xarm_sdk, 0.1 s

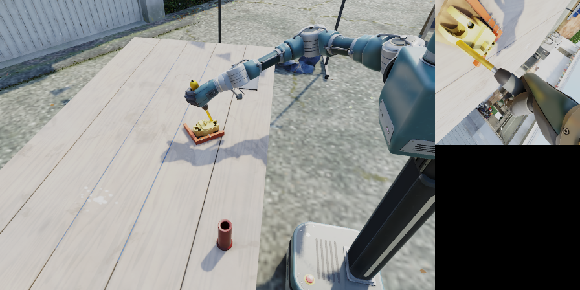R 733 -228 916, 90 -37 -24, 26 89 -38, 0, tips 11 46 121, 17 52 124, 6 39 72, -10 39 71, -24 38 69. Base. Camera 423 677 1538, 15 -71 -69, -98 -20 -1
arm.set_servo_cartesian([733.3, -228.2, 916.5, -122.2, 63.2, -141.8])
arm.set_gripper_position(0)
arm.move_thumb(10.8, 46.3, 121.4)
arm.move_index(17.1, 51.9, 124.0)
arm.move_middle(6.2, 38.9, 72.4)
arm.move_ring(-10.2, 39.5, 71.1)
arm.move_little(-23.6, 37.5, 68.6)
base.move(0.0, 0.0, 0.0)

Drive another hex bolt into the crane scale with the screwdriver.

arm.set_servo_cartesian([733.0, -227.2, 901.0, -118.0, 62.6, -138.5])
arm.set_gripper_position(2)
arm.move_thumb(18.9, 72.9, 106.8)
arm.move_index(22.9, 24.9, 107.7)
arm.move_middle(6.7, 39.6, 68.7)
arm.move_ring(-10.4, 40.1, 66.8)
arm.move_little(-20.9, 39.2, 59.7)
base.move(0.1, 0.1, 0.1)
